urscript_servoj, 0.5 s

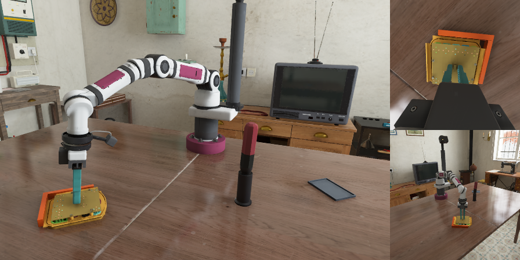R joints 14 71 41 -24 72 12, 569 -159 37, 8 -8 -99, -71 -71 0, 14. Camera 1018 343 416, -89 -34 -30, -37 93 2
servoj([0.2478, 1.2453, 0.7141, -0.4205, 1.2622, 0.2158])
rq_move(212)

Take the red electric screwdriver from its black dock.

servoj([0.1722, 0.9603, 1.0366, -0.4256, 1.2180, 0.3039])
rq_move(77)
